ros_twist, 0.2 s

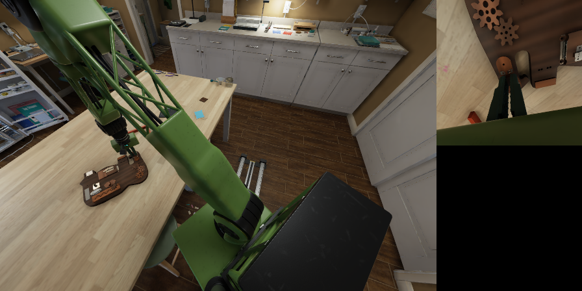R 673 195 23, -1 2 -100, 11 99 2, 7. Base. Camera -2 145 710, 48 -41 -78, -65 -76 0

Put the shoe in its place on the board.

twist: {linear: {x: 0.000, y: 0.001, z: -0.016}, angular: {x: 0.00, y: 0.00, z: 0.00}}
gripper: {position: 0.004}
cmd_vel: {linear: {x: 0.000, y: 0.000}, angular: {z: 0.00}}
